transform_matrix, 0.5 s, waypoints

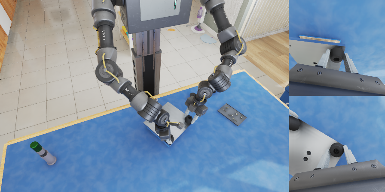R 595 -108 85, 11 28 -95, 94 -35 0, 42. L 519 48 83, 10 -29 -95, 94 34 0, 43. Base. Camera 981 -349 929, -63 18 -75, 31 95 -2
right matrix: 0.331 0.938 0.108 0.595 0.893 -0.348 0.284 -0.108 0.304 0.003 -0.953 0.085; gripper: 0.042
left matrix: -0.323 0.941 0.105 0.519 0.895 0.339 -0.289 0.048 -0.307 0.000 -0.952 0.083; gripper: 0.043
base: 0.000 0.000 0.000

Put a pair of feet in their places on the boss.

right matrix: 0.330 0.938 0.108 0.593 0.893 -0.348 0.284 -0.109 0.304 0.003 -0.953 0.076; gripper: 0.032
left matrix: -0.322 0.941 0.104 0.519 0.895 0.339 -0.289 0.049 -0.307 0.000 -0.952 0.076; gripper: 0.034
